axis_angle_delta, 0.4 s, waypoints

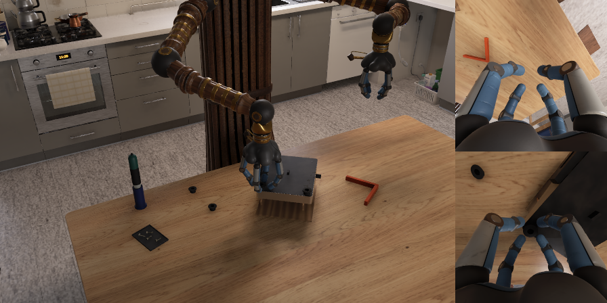R 758 -333 903, 0 0 -100, 71 71 0, 43, tips 0 -32 179, 30 0 179, 0 30 180, -31 0 179. L 605 280 1059, 0 0 -100, -100 0 0, 44, tips 0 32 179, 32 0 179, 0 -32 179, -32 0 179. Base. Camera 1919 -974 1832, -78 35 -51, 43 90 -4

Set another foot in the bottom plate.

right position: 0.0 0.0 0.4; gripper: 4.6; thumb: 0.0 -0.1 0.0; index: 0.3 0.1 0.0; middle: 0.0 0.3 -0.1; ring: -0.1 0.0 0.0
left position: 0.0 0.0 0.0; gripper: 4.5; thumb: 0.0 -0.1 0.0; index: 0.1 0.0 0.0; middle: 0.0 -0.1 0.0; ring: 0.0 0.0 0.0
